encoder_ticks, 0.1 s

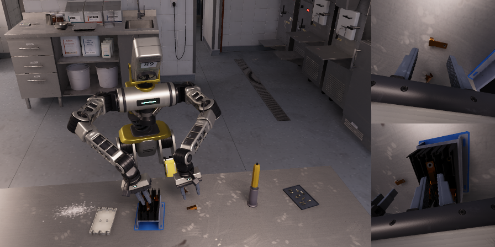R joints 102 25 -119 68 -55 59 45, 568 -111 876, 5 34 -94, -24 -91 -34, 16. L joints 98 7 -119 59 -75 79 47, 550 91 849, 0 18 -98, -2 -98 -18, 52. Torso joints 350. Base. Camera 1674 -261 1864, -84 24 -49, 28 96 0
3204,2333,700,2816,1428,2724,2559,16,3167,2124,699,2716,1194,2950,2581,52,350,0,0,2048

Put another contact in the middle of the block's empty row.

3202,2334,699,2816,1427,2722,2558,10,3167,2124,699,2716,1194,2950,2581,52,350,0,0,2048
